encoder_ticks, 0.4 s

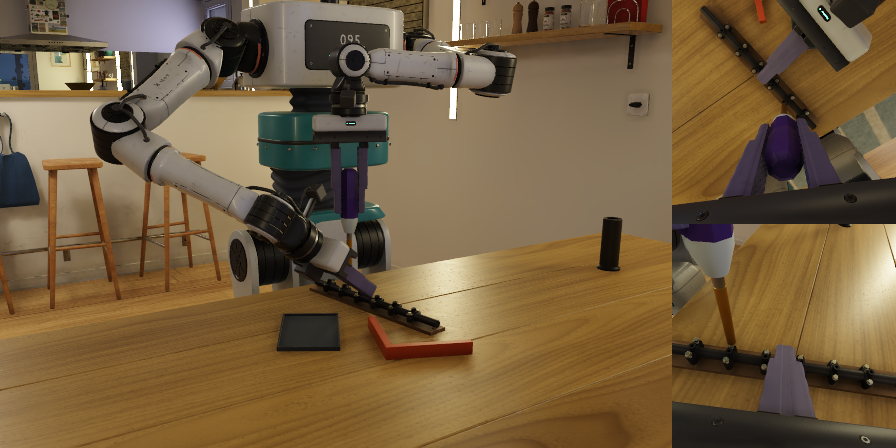R joints 41 52 -74 91 -61 52 -92, 371 -104 38, -13 79 -60, 99 17 0, 0. L joints 80 -5 -89 99 -99 94 78, 304 -100 177, 0 0 -100, -42 -91 0, 31. Torso joints 407. Base. Camera 1261 -707 379, -84 51 -20, 52 86 0
2511,2639,1205,3082,1356,2638,1007,0,2961,1994,1040,3172,918,3115,2935,31,407,0,0,2048

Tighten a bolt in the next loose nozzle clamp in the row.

2511,2636,1199,3078,1346,2635,1011,0,2957,1992,1036,3168,914,3111,2934,0,406,0,0,2048
